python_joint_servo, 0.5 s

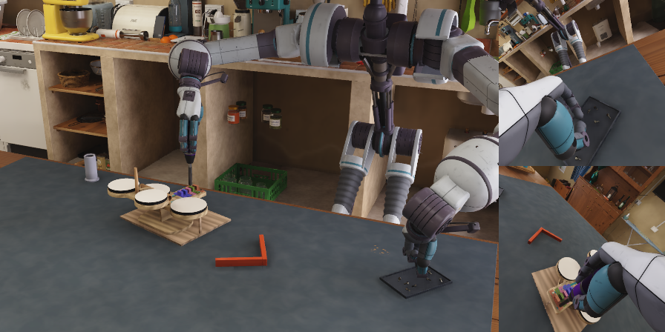R joints 40 78 -9 124 68 -62 17, 620 -402 969, 5 -3 -100, 94 34 3, 24, tips 22 36 153, 33 79 154, 9 82 154. L joints 107 39 -98 64 116 -99 -131, 731 305 788, -4 2 -100, 91 41 -3, 0, tips 24 -45 133, 27 -72 136, 9 -54 93. Torso joints 423. Base. Camera 2017 472 1547, -84 -41 -37, -44 90 0
right.servo_j([0.694, 1.363, -0.160, 2.162, 1.192, -1.078, 0.293])
right.gripper.move(0.024)
right.move_thumb(0.022, 0.036, 0.153)
right.move_index(0.033, 0.079, 0.154)
right.move_middle(0.009, 0.082, 0.154)
left.servo_j([1.866, 0.676, -1.708, 1.124, 2.029, -1.736, -2.282])
left.gripper.move(0.000)
left.move_thumb(0.024, -0.045, 0.133)
left.move_index(0.027, -0.072, 0.136)
left.move_middle(0.009, -0.054, 0.093)
torso.move(0.423)
base.move(0.000, 0.000, 0.000)

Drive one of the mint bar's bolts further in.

right.servo_j([0.667, 1.382, -0.145, 2.170, 1.195, -1.058, 0.301])
right.gripper.move(0.009)
right.move_thumb(0.023, 0.060, 0.145)
right.move_index(0.032, 0.072, 0.152)
right.move_middle(0.008, 0.068, 0.149)
left.servo_j([1.866, 0.677, -1.708, 1.125, 2.029, -1.736, -2.282])
left.move_index(0.027, -0.072, 0.135)
left.move_middle(0.009, -0.055, 0.092)
